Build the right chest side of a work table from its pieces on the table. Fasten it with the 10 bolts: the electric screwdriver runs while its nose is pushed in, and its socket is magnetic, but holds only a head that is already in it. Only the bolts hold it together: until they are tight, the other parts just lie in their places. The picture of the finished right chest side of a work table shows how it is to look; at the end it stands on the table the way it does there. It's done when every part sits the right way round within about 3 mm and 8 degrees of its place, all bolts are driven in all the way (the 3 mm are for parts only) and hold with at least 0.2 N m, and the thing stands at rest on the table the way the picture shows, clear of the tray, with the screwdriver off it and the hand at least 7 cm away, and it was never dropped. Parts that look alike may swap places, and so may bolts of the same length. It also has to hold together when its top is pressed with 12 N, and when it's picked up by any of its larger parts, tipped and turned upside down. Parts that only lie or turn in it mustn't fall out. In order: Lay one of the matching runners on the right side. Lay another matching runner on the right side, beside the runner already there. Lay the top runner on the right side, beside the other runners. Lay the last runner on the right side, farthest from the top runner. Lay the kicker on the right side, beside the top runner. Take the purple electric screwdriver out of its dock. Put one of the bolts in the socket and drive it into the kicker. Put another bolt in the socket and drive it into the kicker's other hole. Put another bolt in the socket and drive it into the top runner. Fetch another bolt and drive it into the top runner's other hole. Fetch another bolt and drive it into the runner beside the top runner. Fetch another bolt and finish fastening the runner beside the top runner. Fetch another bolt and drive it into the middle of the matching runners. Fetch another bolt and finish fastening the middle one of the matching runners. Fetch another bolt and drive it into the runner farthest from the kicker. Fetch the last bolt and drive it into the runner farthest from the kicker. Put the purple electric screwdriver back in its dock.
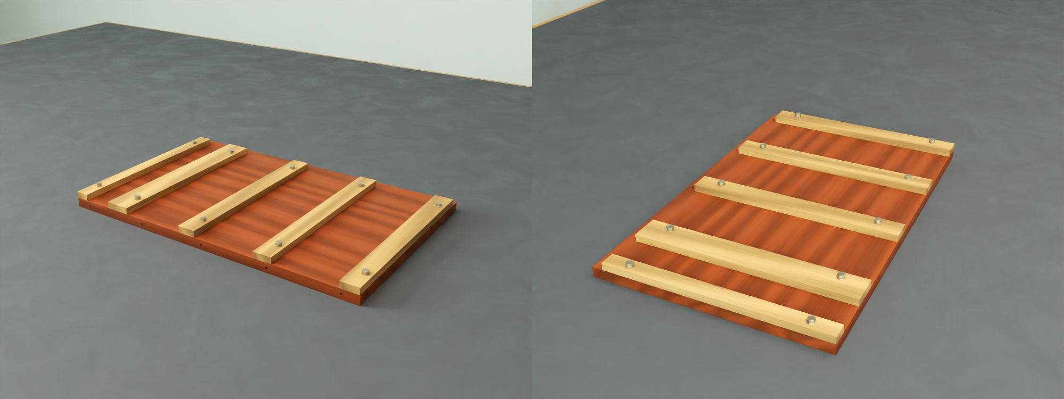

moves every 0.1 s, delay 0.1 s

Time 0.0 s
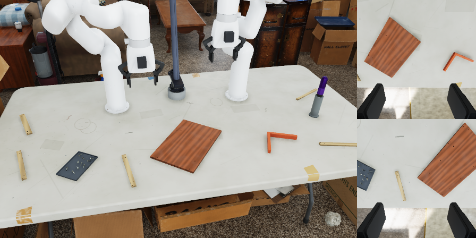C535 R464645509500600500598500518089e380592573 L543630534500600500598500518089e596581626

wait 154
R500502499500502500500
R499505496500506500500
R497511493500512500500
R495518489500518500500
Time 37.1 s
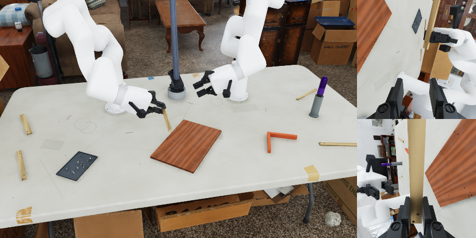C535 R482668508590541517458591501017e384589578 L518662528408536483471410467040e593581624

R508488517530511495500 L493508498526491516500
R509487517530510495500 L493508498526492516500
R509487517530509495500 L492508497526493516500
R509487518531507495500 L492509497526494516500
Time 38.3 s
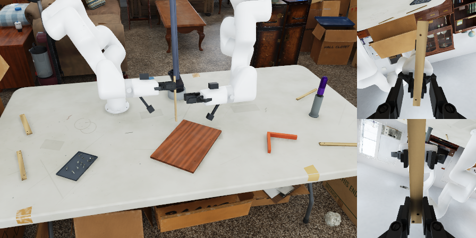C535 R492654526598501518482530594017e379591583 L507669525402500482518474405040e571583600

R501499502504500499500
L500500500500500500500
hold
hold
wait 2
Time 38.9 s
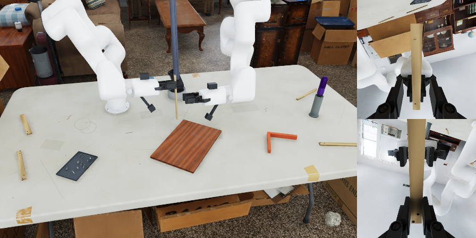C535 R492653527598500518482526595017e379591583 L507669525402500482518474405040e570583600

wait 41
L498500499500500500490
L495499499
L490499499
L487498498
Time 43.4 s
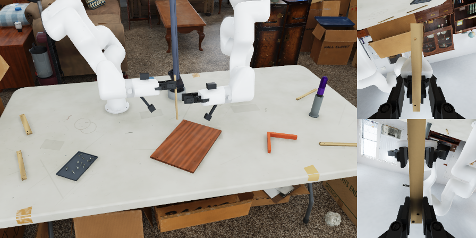C535 R492653527598500518482526595017e379591583 L505669525402500482517474405030e570583600

L487499498
L490499498
L493499498
L494499499
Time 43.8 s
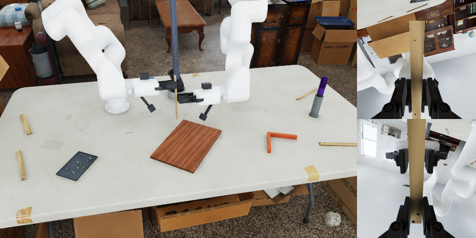C535 R492653527598500518482526595017e379591583 L500668524402500482518474405030e568584600

L495500500
L497499500500499499500
hold
L499500500500500500500
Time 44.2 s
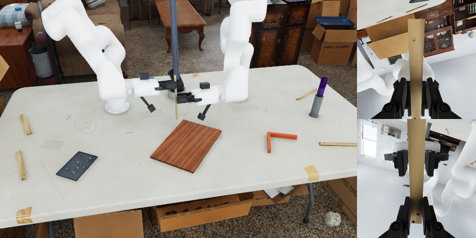C535 R492653527598500518482526595017e379591583 L499668524402501481518474405030e569583600

hold
hold
L500499500500500500470
hold
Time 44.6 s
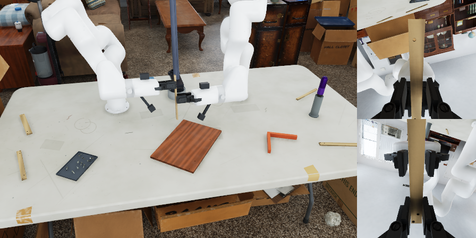C535 R492653527598500518482526595017e379591583 L499668524402501481518474405030e568583600

hold
hold
hold
hold
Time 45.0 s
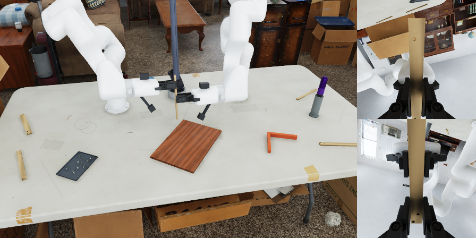C535 R492653527598500518482526595017e379591583 L499668524402501481518474405018e568583600

hold
hold
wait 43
R500500501501500500517
hold
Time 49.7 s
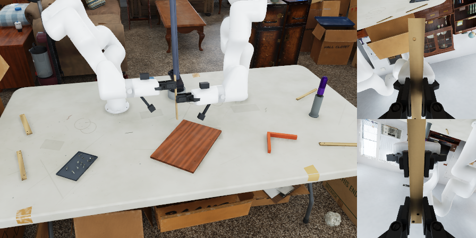C535 R492653527598500518482526595017e379591583 L499668524402501481518474405017e568583600

hold
hold
hold
L500500500
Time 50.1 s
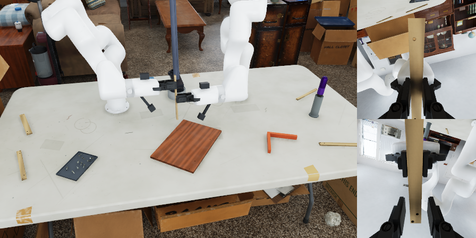C535 R492653527598499518482526595034e379591583 L499668524402501481518474405017e568583600

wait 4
R498500499 L502500500
R491500498500500501500 L507501500500500498500
R482501495501500502540 L512505499500500493500
R471503493505500506540e495502518 L512512495499500485500
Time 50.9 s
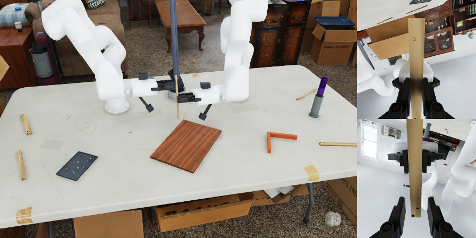C535 R490653526598500518482525595034e378591584 L501669524402503481517474405017e569583600

R462505490509500510540 L509519490499501477500
R454509487513501515540 L507523486499502471500
R452513487516502519540 L505525484499503468500
R450515486517503520540 L503526484499503467500
